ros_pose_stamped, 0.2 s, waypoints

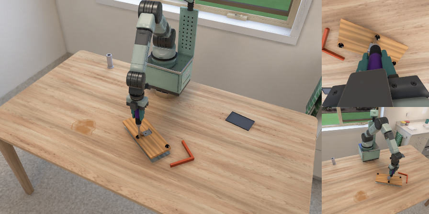R 507 72 211, 0 0 -100, 4 -100 0, 30. Camera 1369 608 1160, -68 -32 -66, -44 90 1
pose: {position: {x: 0.5070, y: 0.0722, z: 0.2107}, orientation: {x: 1.000, y: 0.018, z: 0.002, w: 0.000}}
gripper: {position: 0.0303}

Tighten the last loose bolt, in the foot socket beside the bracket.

pose: {position: {x: 0.5067, y: 0.0719, z: 0.2067}, orientation: {x: 1.000, y: 0.019, z: 0.003, w: 0.001}}
gripper: {position: 0.0000}
